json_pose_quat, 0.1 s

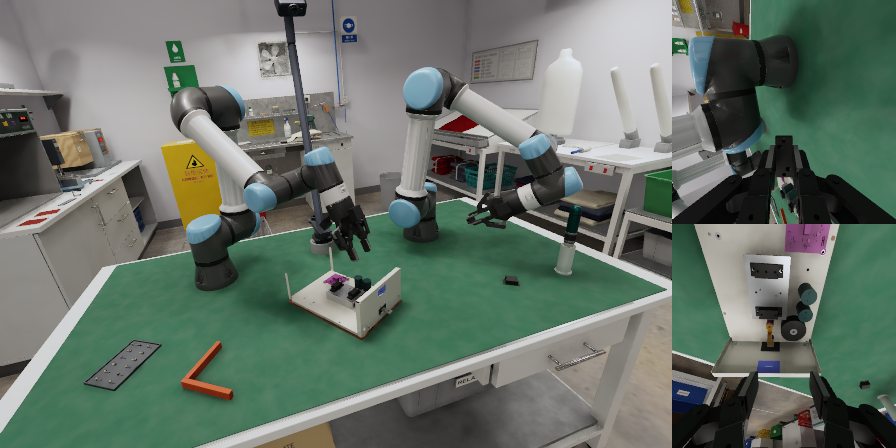R 408 15 946, 32 25 -91, -58 82 3, 56. L 332 467 928, -66 -54 -53, 49 23 -84, 16. Camera 1167 -251 1360, -89 24 -38, 29 95 -8
{"right": {"position": [0.408, 0.015, 0.946], "rotation": [0.195, -0.293, 0.933, 0.075], "gripper": 0.056}, "left": {"position": [0.332, 0.467, 0.928], "rotation": [0.180, -0.426, -0.762, 0.453], "gripper": 0.016}}

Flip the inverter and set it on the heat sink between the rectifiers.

{"right": {"position": [0.405, 0.023, 0.970], "rotation": [0.246, -0.297, 0.918, 0.095]}, "left": {"position": [0.356, 0.419, 0.936], "rotation": [0.207, -0.396, -0.730, 0.518], "gripper": 0.000}}
